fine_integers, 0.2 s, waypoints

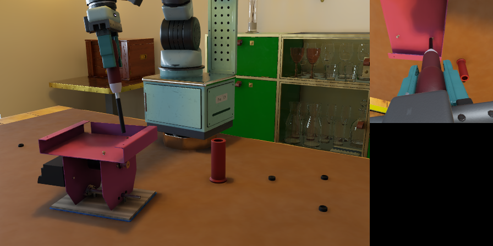R 431 79 329, 4 19 -98, -88 -46 -12, 37. Camera 1062 734 417, -79 -56 -26, -57 82 -2
43051,7876,32881,-25385,15148,1007,3683

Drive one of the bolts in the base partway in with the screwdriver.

44252,10979,33490,-26672,15913,246,2689
